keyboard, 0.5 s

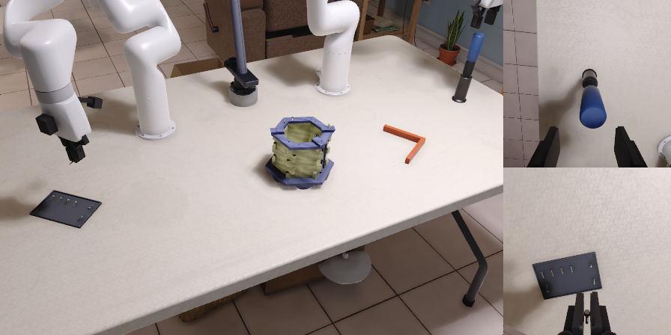R -416 639 882, 4 100 1, 86 -2 -50, 6. L 733 527 1437, 0 100 0, -86 0 -51, 56. Camera 1572, 0 62 79, 100 0 0

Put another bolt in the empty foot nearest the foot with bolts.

R> d79 r75 w10 i1 e6 l1 x6
